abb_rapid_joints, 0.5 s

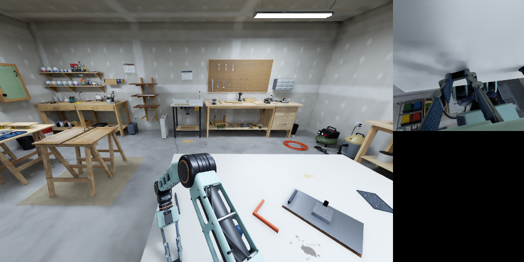R joints -23 60 14 83 -4 83 14, 329 227 24, -65 -27 -70, 39 -92 0, 31. Torso joints 305. Base. Camera 13 135 719, 93 0 -37, 0 -100 0
MoveAbsJ [-22.7,60.2,14.4,82.7,-3.6,82.8,14.3], vmax, fine, tool0;
g_MoveTo 31.1;
Set_torso [305.0];
Set_base [0.0,0.0,0.0];

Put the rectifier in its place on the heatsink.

MoveAbsJ [-22.5,58.6,14.5,83.7,-3.5,83.3,14.5], vmax, fine, tool0;
g_MoveTo 22.4;
Set_base [0.0,-0.1,0.0];
